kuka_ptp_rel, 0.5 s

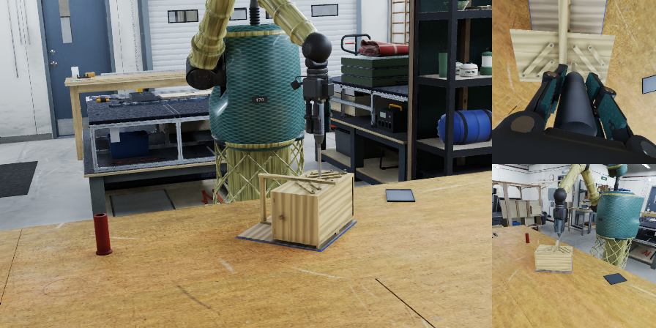R joints 139 -14 28 86 -10 -52 -8, 753 149 324, 0 0 -100, -69 72 0, 32. Torso joints 673. Base. Camera 2517 -99 626, -97 1 -22, 3 100 -5

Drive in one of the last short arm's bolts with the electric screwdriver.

PTP_REL {A1 -0.06, A2 -0.16, A3 0.07, A4 -0.21, A5 0.06, A6 -0.09, A7 0.09}
GRIP(22.8)
